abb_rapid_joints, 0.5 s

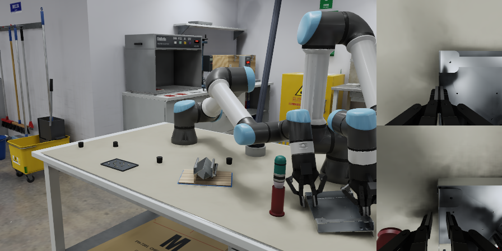R joints 60 60 54 135 93 31, 411 425 30, 22 29 -93, -49 86 15, 27. L joints -41 2 138 142 98 -11, 407 590 50, -7 12 -99, 49 -86 -14, 1. Camera 1437 778 503, -74 -63 -22, -65 76 0
T_ROB_R: MoveAbsJ [59.7,59.8,54.0,135.3,92.7,30.9], vmax, fine, tool0;
T_ROB_R: g_MoveTo 26.6;
T_ROB_L: MoveAbsJ [-41.2,2.3,138.2,142.1,98.2,-11.3], vmax, fine, tool0;
T_ROB_L: g_MoveTo 0.6;

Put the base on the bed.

T_ROB_R: g_MoveTo 0.0;
T_ROB_L: MoveAbsJ [-41.3,2.2,138.3,142.4,98.1,-11.3], vmax, fine, tool0;
T_ROB_L: g_MoveTo 0.0;
